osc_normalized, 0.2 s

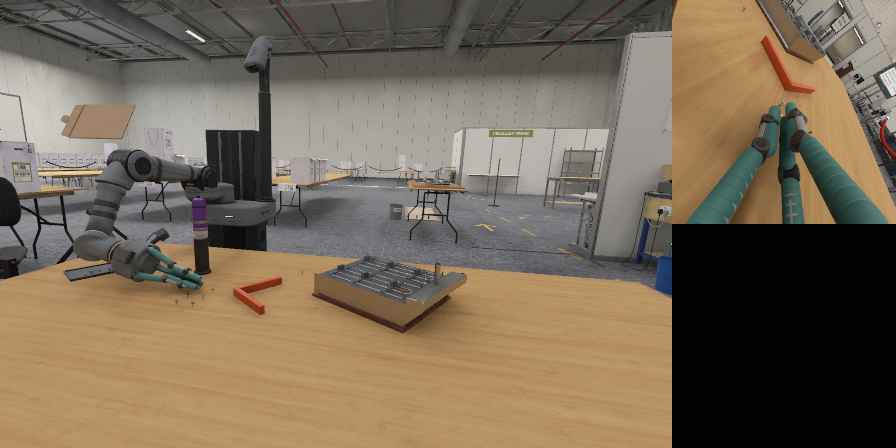R 626 271 784, 1 96 -26, 0 26 96, 10. Base. Camera 1300 749 1086, -96 -18 -19, -19 98 2

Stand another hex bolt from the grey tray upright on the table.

[-0.002, 0.002, -0.015, 0.000, 0.000, 0.000, 0.87, 0.000, 0.000, 0.000]
